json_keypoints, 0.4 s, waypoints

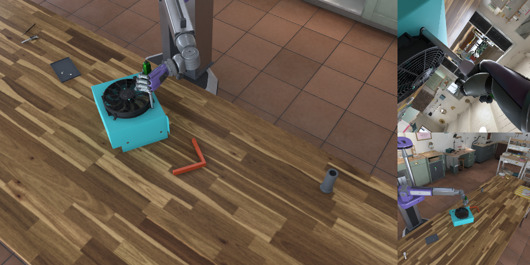R 723 443 266, 43 -90 -10, 89 44 -11, 0, tips 35 64 102, 19 32 74, 5 29 74, -9 26 68, -20 28 64. Base. Camera 1497 1298 1344, -52 -37 -77, -59 81 0
{"arm": {"points": [672.0, 550.3, 277.9, 714.6, 438.2, 266.7, 732.4, 447.0, 264.4], "thumb": [35.2, 64.4, 102.3], "index": [18.8, 32.2, 74.4], "middle": [5.5, 28.9, 73.6], "ring": [-8.5, 25.9, 68.3], "little": [-19.8, 28.3, 64.3]}, "base": [0.0, 0.0, 0.000]}

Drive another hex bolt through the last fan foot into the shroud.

{"arm": {"points": [671.9, 550.3, 275.3, 714.5, 438.2, 265.2, 732.4, 447.0, 262.9], "thumb": [33.9, 66.0, 101.2], "index": [19.1, 31.5, 72.6], "ring": [-8.7, 25.9, 68.1], "little": [-17.8, 30.2, 57.3]}, "base": [0.0, -0.1, 0.000]}
